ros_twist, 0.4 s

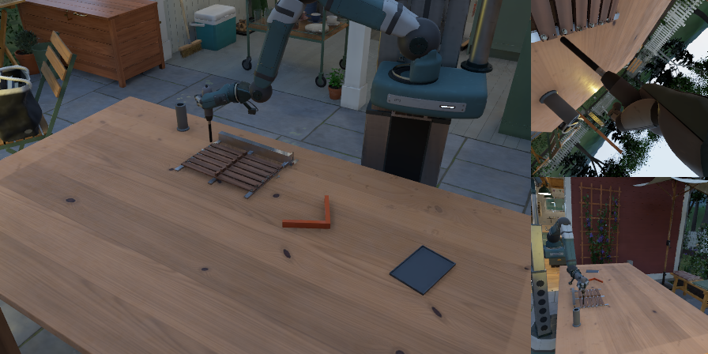R 74 -684 177, -54 -83 -14, 84 -53 -12, 0, tips 35 63 103, 20 37 68, 5 35 70. Base. Camera 1469 41 880, -79 -28 -55, -32 95 -1

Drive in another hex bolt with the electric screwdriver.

twist: {linear: {x: 0.032, y: -0.005, z: -0.019}, angular: {x: -0.01, y: 0.00, z: 0.03}}
gripper: {position: 0.000}
thumb: {thumb_x: 0.000, thumb_y: 0.000, thumb_z: 0.000}
index: {index_x: 0.000, index_y: 0.000, index_z: 0.000}
middle: {middle_x: 0.000, middle_y: 0.000, middle_z: 0.000}
cmd_vel: {linear: {x: 0.000, y: 0.000}, angular: {z: 0.000}}
